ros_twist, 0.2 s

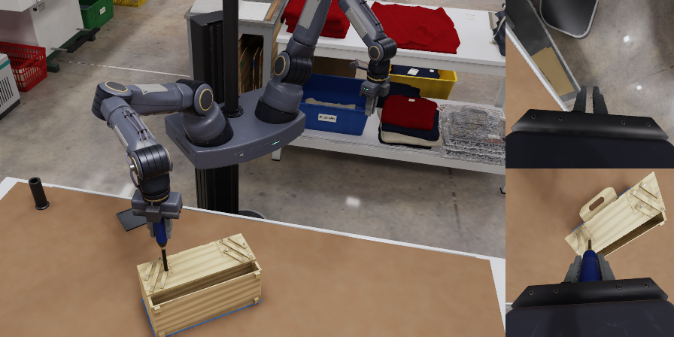R 490 -511 299, -1 0 -100, 62 79 0, 30. L 345 329 313, 0 -1 -100, -26 97 -1, 11. Base. Camera 1339 -799 1186, -66 43 -62, 54 84 2

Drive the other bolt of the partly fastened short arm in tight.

right_twist: {linear: {x: 0.008, y: -0.007, z: 0.051}, angular: {x: 0.00, y: 0.00, z: 0.00}}
right_gripper: {position: 0.000}
left_twist: {linear: {x: 0.000, y: 0.000, z: 0.000}, angular: {x: 0.00, y: 0.00, z: 0.00}}
left_gripper: {position: 0.011}
cmd_vel: {linear: {x: 0.000, y: 0.000}, angular: {z: 0.00}}
